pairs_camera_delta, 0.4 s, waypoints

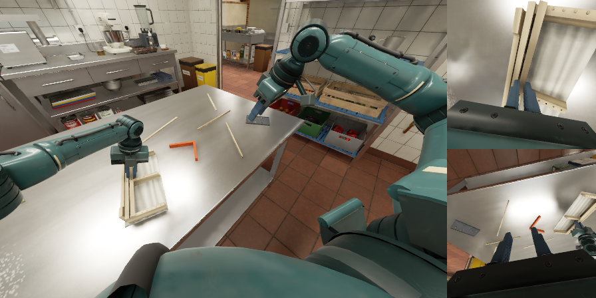R 102 -110 462, -32 49 81, -66 50 -56, 40. L -358 96 577, -30 80 52, 85 -3 53, 10. Base. Head -24 42. Camera 510, 0 -74 -67

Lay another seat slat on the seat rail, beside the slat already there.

L: grip=+15
